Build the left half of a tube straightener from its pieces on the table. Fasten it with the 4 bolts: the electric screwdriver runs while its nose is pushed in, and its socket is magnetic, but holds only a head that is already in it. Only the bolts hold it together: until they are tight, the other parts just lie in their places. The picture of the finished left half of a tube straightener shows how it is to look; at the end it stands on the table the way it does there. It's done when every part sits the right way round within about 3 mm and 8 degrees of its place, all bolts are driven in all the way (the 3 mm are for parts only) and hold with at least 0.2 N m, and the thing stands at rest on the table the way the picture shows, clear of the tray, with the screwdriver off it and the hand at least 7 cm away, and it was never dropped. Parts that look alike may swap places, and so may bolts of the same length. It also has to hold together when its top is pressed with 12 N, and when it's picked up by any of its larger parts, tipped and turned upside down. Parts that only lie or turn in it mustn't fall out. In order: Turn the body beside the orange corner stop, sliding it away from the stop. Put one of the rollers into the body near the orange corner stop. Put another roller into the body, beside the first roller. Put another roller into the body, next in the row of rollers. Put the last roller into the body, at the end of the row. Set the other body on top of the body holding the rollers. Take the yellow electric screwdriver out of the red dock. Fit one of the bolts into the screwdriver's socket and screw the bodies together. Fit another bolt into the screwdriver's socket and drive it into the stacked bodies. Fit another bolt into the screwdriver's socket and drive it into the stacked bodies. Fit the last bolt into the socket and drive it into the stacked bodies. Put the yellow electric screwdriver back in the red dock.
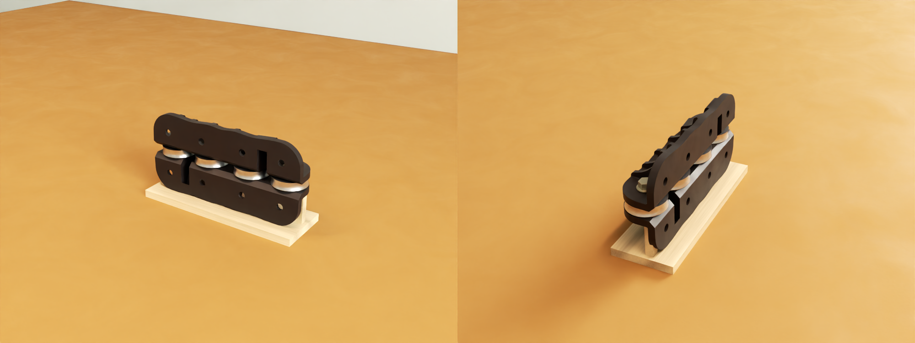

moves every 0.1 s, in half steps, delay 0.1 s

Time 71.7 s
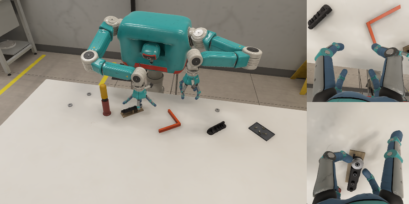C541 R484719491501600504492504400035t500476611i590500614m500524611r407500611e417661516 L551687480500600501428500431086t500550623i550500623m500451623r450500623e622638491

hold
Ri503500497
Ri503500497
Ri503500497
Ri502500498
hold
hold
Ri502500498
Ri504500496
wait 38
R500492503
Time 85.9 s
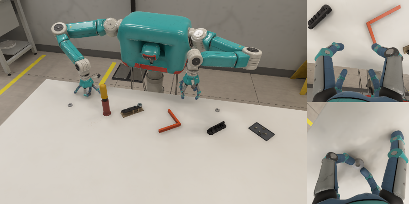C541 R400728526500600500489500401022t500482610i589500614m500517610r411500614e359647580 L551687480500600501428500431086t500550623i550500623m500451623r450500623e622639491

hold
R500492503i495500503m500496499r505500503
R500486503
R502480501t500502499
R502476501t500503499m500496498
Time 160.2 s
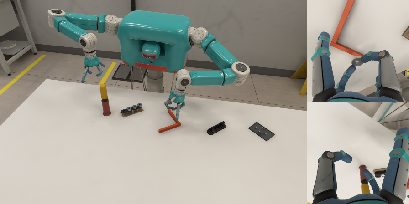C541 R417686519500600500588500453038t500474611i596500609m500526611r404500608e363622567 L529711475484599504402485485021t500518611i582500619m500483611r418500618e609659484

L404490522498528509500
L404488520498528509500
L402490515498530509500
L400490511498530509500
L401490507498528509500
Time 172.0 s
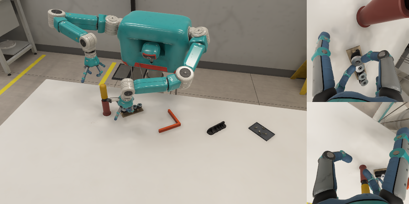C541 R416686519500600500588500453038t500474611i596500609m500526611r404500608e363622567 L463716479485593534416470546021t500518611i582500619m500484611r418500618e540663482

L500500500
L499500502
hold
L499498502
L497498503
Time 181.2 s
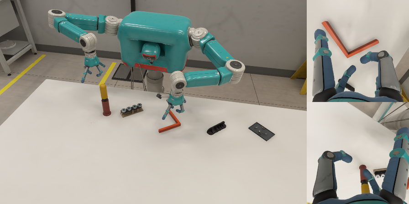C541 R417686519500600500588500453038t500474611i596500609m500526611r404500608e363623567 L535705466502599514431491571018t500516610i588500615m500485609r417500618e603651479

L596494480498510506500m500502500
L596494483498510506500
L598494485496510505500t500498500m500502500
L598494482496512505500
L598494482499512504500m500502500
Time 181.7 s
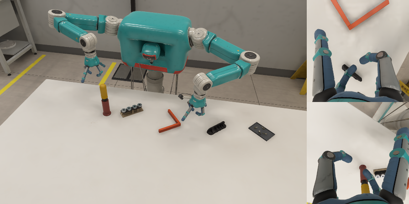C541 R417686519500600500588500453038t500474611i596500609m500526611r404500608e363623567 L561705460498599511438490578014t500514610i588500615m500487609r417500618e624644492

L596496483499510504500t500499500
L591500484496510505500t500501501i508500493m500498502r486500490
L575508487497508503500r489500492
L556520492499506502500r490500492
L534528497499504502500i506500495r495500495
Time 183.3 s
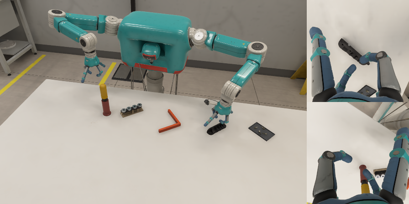C541 R417686519500600500588500453038t500474611i596500609m500526611r404500608e363623567 L590712455494599509448490585019t500516613i593500611m500483613r404500609e635639505

Lt500543506m500459506
Lt500529498m500472498
Lt500515497m500484496
Lt500507498m500490497
Lt500505499
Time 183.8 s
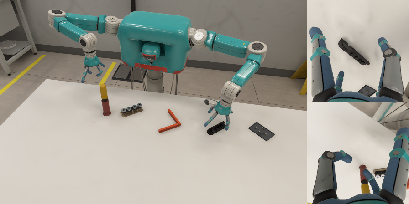C541 R417686519500600500588500453038t500474611i596500609m500526611r404500608e363623567 L590712455494599509448490585121t500568624i593500611m500434625r404500609e635639505

Lt500501500
Lt500489500m500509500
Lm500512500
Lt500490499m500511500
Lt500493499m500510499
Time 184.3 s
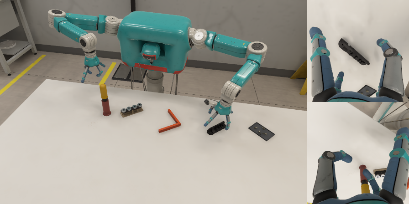C541 R417686519500600500588500453038t500474611i596500609m500526611r404500608e363623567 L590712455494599509448490585111t500562624i593500611m500437624r404500609e635639505

Lt500494499m500510499
Lt500495500m500511500
Lt500495500m500512500
Lt500494500m500512500
Lt500492500m500512500
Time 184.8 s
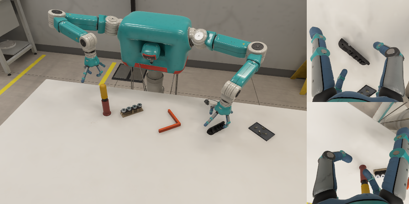C541 R417686519500600500588500453038t500474611i596500609m500526611r404500608e363623567 L590712455494599509448490585088t500553623i593500611m500452623r404500609e635639505

Lt500492500m500512500
Lt500492500m500512500
Lt500493500m500512500
Lt500490500m500512500
Lt500488500m500512500
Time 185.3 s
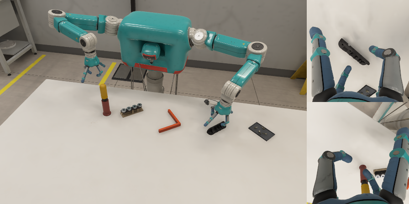C541 R417686519500600500588500453038t500474611i596500609m500526611r404500608e363623567 L590712455494599509448490585059t500542623i593500611m500469623r404500609e635639505

Lt500488500m500512500
Lt500488500m500512500
Lt500488500m500506500
Lt500487500m500506500
Lt500490500m500502499
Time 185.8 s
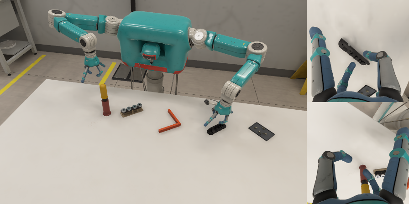C541 R417686519500600500588500453038t500474611i596500609m500526611r404500608e363623567 L590712455494599509448490585027t500524623i593500611m500483624r404500609e635639505

Lt500497498i502500498m500508497
Lt500497498i499500501m500509496r503500503
Li498500502r505500504
Lt500498499i497500502r506500505
Li497500502
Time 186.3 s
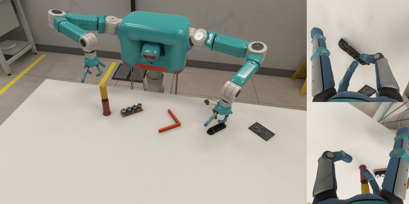C541 R417686519500600500588500453038t500474611i596500609m500526611r404500608e363623567 L590712455494599509448490585010t500516622i592500612m500492620r407500612e635639505

Lr505500504
Li496500503
Li495500503r502500501
hold
hold
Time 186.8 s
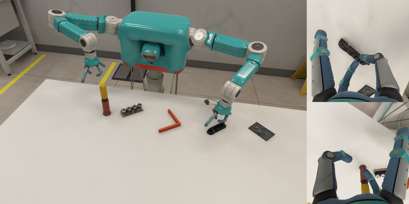C541 R417686519500600500588500453038t500474611i596500609m500526611r404500608e363623567 L590712455494599509448490585008t500515621i586500617m500493620r413500616e635639505

Li497500502
hold
Li498500501
hold
hold
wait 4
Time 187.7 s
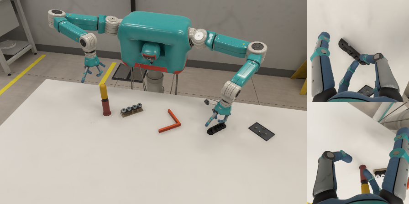C541 R417686519500600500588500453038t500474611i596500609m500526611r404500608e363623567 L590712455494599509448490585008t500515621i582500619m500493620r416500618e635639505

hold
hold
hold
hold
hold
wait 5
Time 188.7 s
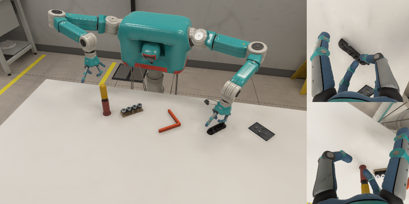C541 R417686519500600500588500453038t500474611i596500609m500526611r404500608e363623567 L590712455494599509448490585008t500515621i582500619m500493620r416500618e635639505

hold
hold
hold
hold
hold
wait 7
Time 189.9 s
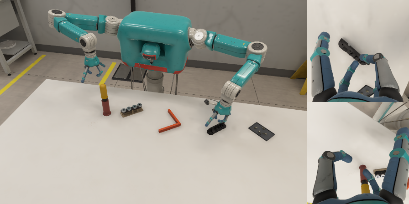C541 R417686519500600500588500453038t500474611i596500609m500526611r404500608e363623567 L590712455494599509448490585008t500515621i582500619m500493620r416500618e635639505

hold
hold
hold
hold
hold
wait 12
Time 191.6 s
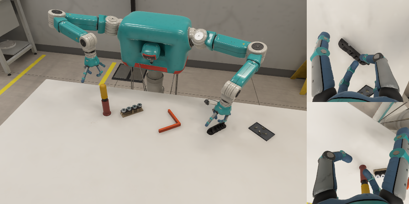C541 R417686519500600500588500453038t500474611i596500609m500526611r404500608e363623567 L590712455494599509448490585008t500515621i582500619m500493620r416500618e635639505

hold
hold
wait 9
L500502500i501500500m500499500r496500497
L501516498t500501501i506500497m500496502r494500496
L503530500t500502502i510500493m500491503r489500491
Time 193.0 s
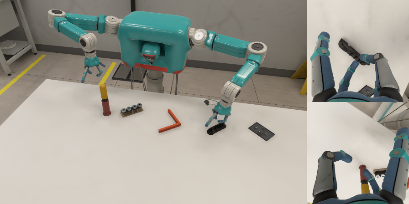C541 R417686519500600500588500453038t500474611i596500609m500526611r404500608e363623567 L590713454494599509448490585008t500515621i583500618m500493620r416500618e635640505

L504536501t500503502i510500493m500490503r491500493
L502532501i507500494
L500522500i506500495
L502516501i503500497
L500512503i502500498r497500497
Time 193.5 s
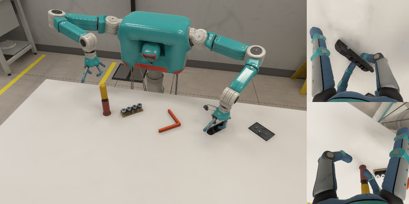C541 R417686519500600500588500453038t500474611i596500609m500526611r404500608e363623567 L590721454494599509448490585021t500518623i593500612m500483623r408500613e635644504

L499508502r497500497
L500502500
Li502500498r498500498
Li504500496
Lt500495500m500505500r495500495
hold
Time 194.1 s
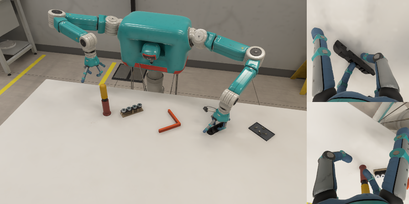C541 R417686519500600500588500453038t500474611i596500609m500526611r404500608e363623567 L590723454494599509448490585022t500518623i592500612m500483623r410500614e634645504

Lt500495500
Lt500495500m500505500
Lt500495500m500505500
Lt500495500m500505500
Lt500495500m500505500
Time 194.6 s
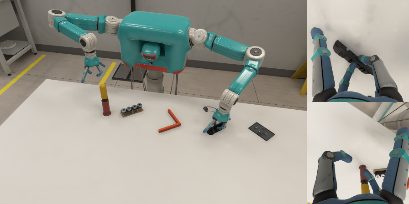C541 R417686519500600500588500453038t500474611i596500609m500526611r404500608e363623567 L590723454494599509448490585007t500510623i592500612m500490623r408500612e634645504

Lt500499500m500505500
Lt500498499m500502499
Lt500495497i503500497m500507496r497500497
Lt500491494i501500499m500511492r499500500
Lt500490494i498500502m500513492r503500502
L500494503i496500503r504500503
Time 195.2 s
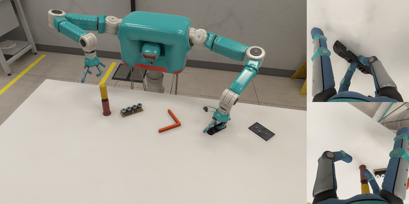C541 R417686519500600500588500453038t500474611i596500609m500526611r404500608e363623567 L590723454494599509448490585002t500508623i592500612m500493623r408500612e634645504

L500490503i496500503r505500504
L502484501i496500503r506500504
L500478500i496500503m500513492
L499474502
L499470502i498500501r504500502
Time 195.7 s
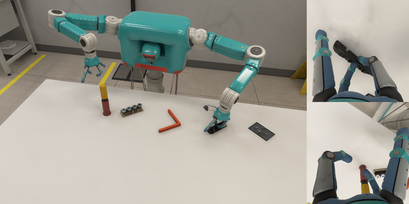C541 R417686519500600500588500453038t500474611i596500609m500526611r404500608e363623567 L590721454495599509448490585001t500507623i587500616m500493623r415500617e635644504

L502470501r505500503
Lr505500503
L499492502r505500502
Lr503500501
hold
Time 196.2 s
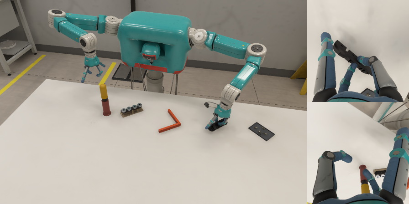C541 R417686519500600500588500453038t500474611i596500609m500526611r404500608e363623567 L590716454494599509448490585001t500507623i581500620m500493623r421500621e635642505

Lr502500501
hold
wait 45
Lt500492496
Lm500514492
hold
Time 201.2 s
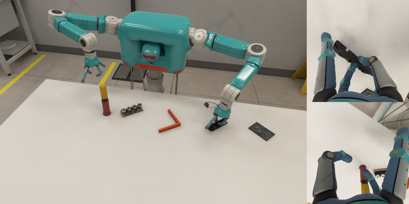C541 R417686519500600500588500453038t500474611i596500609m500526611r404500608e363623567 L590716454494599509448490585001t500507623i581500620m500493623r425500622e635642505

hold
L500492500t500491495
L500474500m500513492
L495454503
L464450512
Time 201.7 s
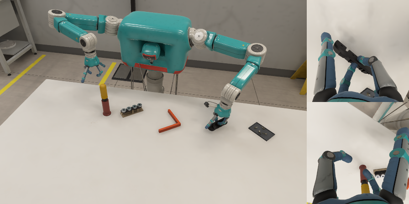C541 R417686519500600500588500453038t500474611i596500609m500526611r404500608e363623567 L590714454494599509448490585001t500507623i581500620m500493623r425500622e635641505

L435454519498500499500
L412470526
L402482528498502499500
L399490529e460522454
L399490529497502500500
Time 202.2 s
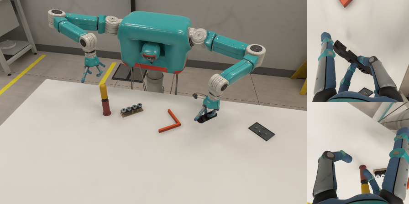C541 R417686519500600500588500453038t500474611i596500609m500526611r404500608e363623567 L572705459495600508449491585001t500507623i581500620m500493623r425500622e631641500

L398488527497502500500
L399490529498502499500
L399490529498502499500
L398490530497502500500
L398490530497502500500
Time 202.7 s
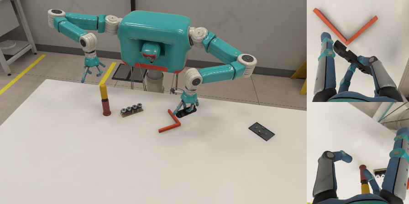C541 R417686519500600500588500453038t500474611i596500609m500526611r404500608e363622567 L545704467496600506450493586001t500507623i581500620m500493623r425500622e615648486

L398490530
L396490529498502499500
L398490530
L398490530497502500500
L401492530497502500500
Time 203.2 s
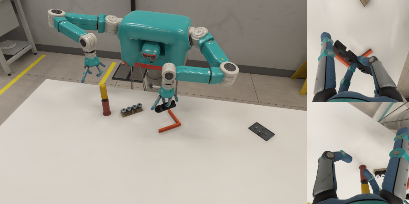C541 R417686519500600500588500453038t500474611i596500609m500526611r404500608e363622567 L517702475498600505451495587001t500507623i581500620m500493623r425500622e590653475

L401490530497502500500
L399490531497502500500
L398490530497502500500
L399494529
L408502528497502500500
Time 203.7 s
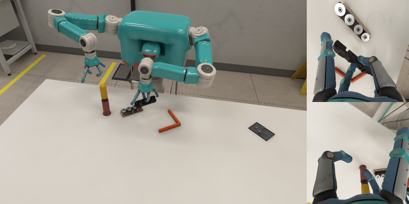C541 R417686519500600500588500453038t500474611i596500609m500526611r404500608e363622567 L489700482498600503453497588001t500507623i581500620m500493623r425500622e562653473

L419512527
L446528518
L474540510500502500500
L493538502
L499526502
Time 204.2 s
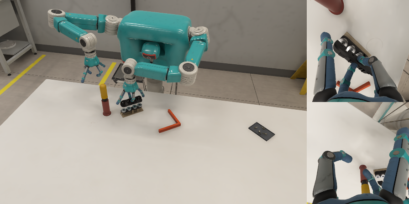C541 R417686519500600500588500453038t500474611i596500609m500526611r404500608e363622567 L472707488499600502454498589001t500507623i581500620m500493623r425500622e544655478

L502512501
hold
hold
hold
hold
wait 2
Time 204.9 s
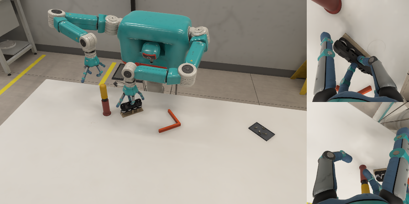C541 R417686519500600500588500453038t500474611i596500609m500526611r404500608e363622567 L472711488499600502454498589001t500507623i582500620m500493623r425500622e544657478

hold
hold
hold
hold
hold
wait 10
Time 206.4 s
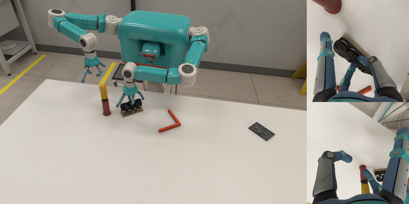C541 R417686519500600500588500453038t500474611i596500609m500526611r404500608e363622567 L472711488499600502454498589001t500507623i582500619m500493623r425500622e544657478

hold
hold
hold
hold
hold
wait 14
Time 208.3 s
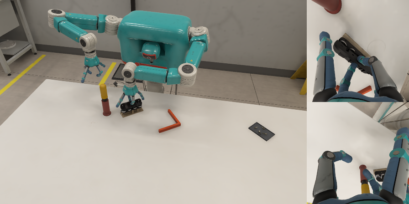C541 R417686519500600500588500453038t500474611i596500609m500526611r404500608e363622567 L472711488499600502454498589001t500507623i583500619m500493623r425500622e544657478

hold
hold
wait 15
L499498502
L499500502500498500500
L500502500
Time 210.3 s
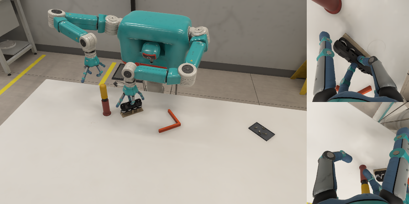C541 R417686519500600500588500453038t500474611i596500609m500526611r404500608e363622567 L471711488499600502454498589001t500507623i583500619m500493623r425500622e544657479

L500502500
L500502503
L500502503
hold
L502498501
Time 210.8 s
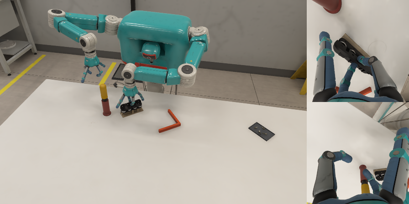C541 R417686519500600500588500453038t500474611i596500609m500526611r404500608e363622567 L471712488499600502454498589001t500507623i583500619m500493623r425500622e544658479

L500498503
hold
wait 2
Lm500513493
hold
hold
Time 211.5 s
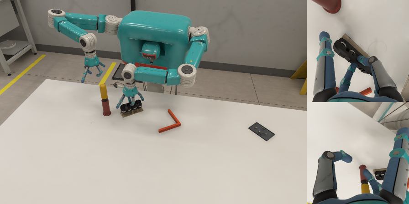C541 R417686519500600500588500453038t500474611i596500609m500526611r404500608e363622567 L471713488499600502454498589001t500507623i583500619m500493623r425500622e544658479

Lm500513492
hold
hold
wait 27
Rt500498502i499500501m500502502r501500501
Rt500489509i494500505m500512509r506500505
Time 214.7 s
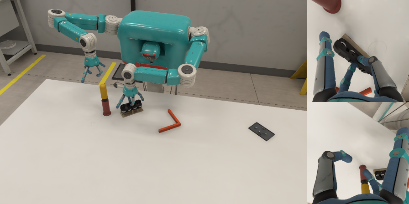C541 R417686519500600500588500453038t500474611i596500609m500526611r404500608e363622567 L471713488499600502454498589001t500507623i583500619m500493623r425500622e544658479

Rt500471514i485500511m500529514r514500511
Rt500460511i480500513m500539511r520500513
Ri481500511m500535504r519500511
Rt500478498i488500506m500523498
hold
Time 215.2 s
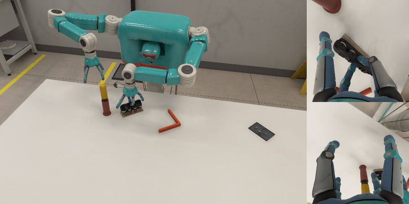C541 R417686519500600500588500453118t500434625i577500622m500566625r424500622e363622567 L471713488499600502454498589001t500507623i583500619m500493623r425500622e544658479

Rr502500501
hold
hold
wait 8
R501490498t500506500i495500500m500495500r505500500 Lt500494497i501500499m500508496
R506472492500498500500 Lt500499499i501500500m500501499
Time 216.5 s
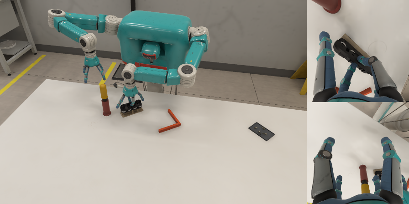C541 R417686519500600500588500453126t500427623i573500623m500572623r427500623e363622567 L471713488499600502454498589001t500507623i583500619m500493623r425500622e544658479

R510454485t500512500i489500500m500489500r511500500 Lt500501500m500499500
R512442479500496500500t500511500i489500500m500489500r511500500 L502492501t500503500i501500499m500498500
R512436476500496500500t500509500i489500500m500489500r511500500 L502486501t500504500m500497500
R514434473500496500500t500506500i489500500m500489500r511500500 L500480500t500505500i503500498m500495500r496500498
R518436466500494500500t500504500i489500500m500489500r511500500 L500478500i508500495m500495500r488500494
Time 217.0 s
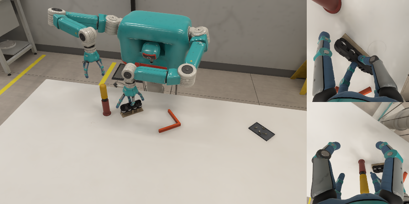C541 R419675514500600500589500455104t500442623i559500624m500559623r441500624e365618563 L471712488499600502454498589006t500510623i582500619m500491623r425500622e544658479

R526438452500492500500t500504500i489500500m500489500r511500500 L502474501i510500493r486500492
R536450437500490500500t500505500i489500500m500489500r511500500 L503466500498500499500i509500494r488500492
R545470423500486500500t500507500i489500500m500488500r511500500 L506456499i506500495
R546494419499486502500t500509500i489500500m500488500r511500500 L520454498500498500500t500503500i504500496m500497500r495500496
R544514425499488502500t500509500i490500500m500494500r510500500 L554464490500496500500
